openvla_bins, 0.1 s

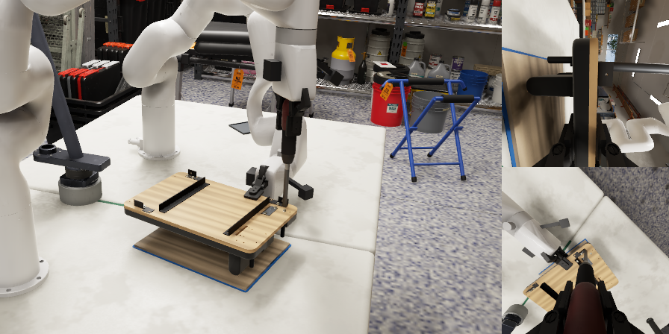R 75 -91 1025, -5 94 35, 40 34 -85, 33. L 7 71 1140, -39 39 -84, 4 -90 -44, 23. Camera 610, 5 -91 -40

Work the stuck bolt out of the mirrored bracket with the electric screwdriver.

128 128 128 128 128 128 0 128 128 128 128 128 128 1
